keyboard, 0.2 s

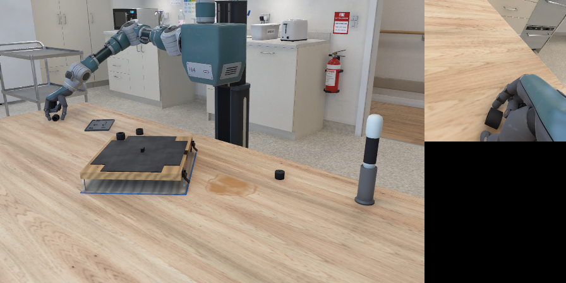R -676 455 1667, 1 95 -31, -100 0 -4, 23, tips 15 20 124, 15 73 125, 6 44 74, -10 40 66, -21 39 59. Base. Camera 472, 0 32 95, 100 1 0

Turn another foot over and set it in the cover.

> i8
